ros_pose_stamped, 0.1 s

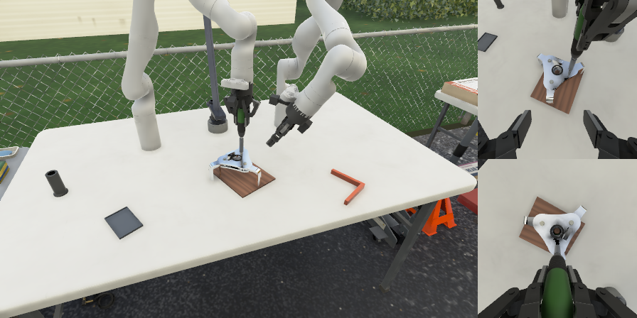R 348 12 221, 1 -1 -100, -64 -77 0, 30. L 488 85 214, -38 -39 -84, -71 70 0, 76. Camera 1204 -267 679, -78 24 -58, 30 95 0
right_pose: {position: {x: 0.3482, y: 0.0118, z: 0.2213}, orientation: {x: 0.940, y: -0.341, z: 0.005, w: 0.003}}
right_gripper: {position: 0.0298}
left_pose: {position: {x: 0.4878, y: 0.0847, z: 0.2142}, orientation: {x: 0.368, y: -0.885, z: 0.110, w: 0.262}}
left_gripper: {position: 0.0755}

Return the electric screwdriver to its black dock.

right_pose: {position: {x: 0.3478, y: 0.0112, z: 0.2143}, orientation: {x: 0.940, y: -0.342, z: 0.006, w: 0.000}}
right_gripper: {position: 0.0131}
left_pose: {position: {x: 0.4878, y: 0.0847, z: 0.2141}, orientation: {x: 0.368, y: -0.885, z: 0.110, w: 0.263}}
